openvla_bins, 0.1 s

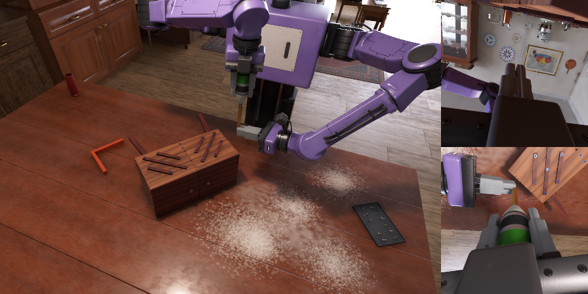R 60 -157 765, -3 72 69, -99 -11 7, 37. L 65 -51 860, -88 -23 42, -47 60 -65, 1. Base. Camera 785, 3 -72 -69

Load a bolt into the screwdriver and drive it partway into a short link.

128 128 128 128 128 128 73 128 128 128 128 128 128 0 128 128 128
